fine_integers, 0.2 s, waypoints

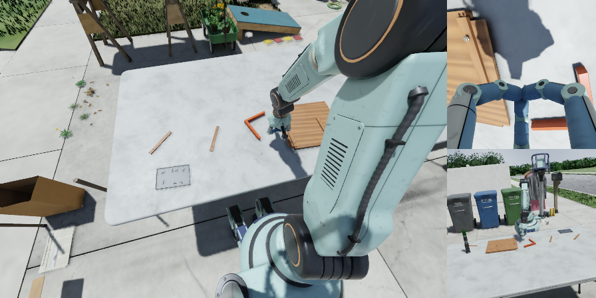R 388 -157 56, 8 -24 -97, 63 76 -14, 0, tips 0 -7 132, 7 4 133, -7 4 132. Base. Head -14 62. Camera 41 194 650, 46 -11 -88, -24 -97 0
38835,-15713,5586,9901,28026,-3031,0,0,-749,13243,691,385,13302,-661,375,13213,0,0,0,-2446,10811

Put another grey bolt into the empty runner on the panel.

39027,-18988,5691,10864,27687,-3373,0,0,-492,13033,275,69,12895,-276,147,12918,2,0,0,-2471,10793
